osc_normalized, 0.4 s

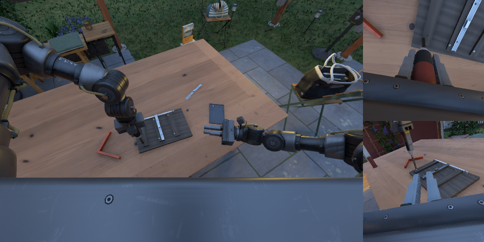R 406 -117 163, 17 98 -9, 99 -17 0, 13. L 394 208 155, 0 1 -100, 35 -94 -1, 31. Base. Head 0 60. Camera 117 0 747, 50 0 -87, 0 -100 0

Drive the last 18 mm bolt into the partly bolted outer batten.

[0.000, 0.000, 0.000, 0.000, 0.000, 0.000, 0.77, 0.000, 0.000, -0.040, 0.000, 0.000, 0.000, 0.81, 0.000, 0.000, 0.000, 0.000, 0.000]
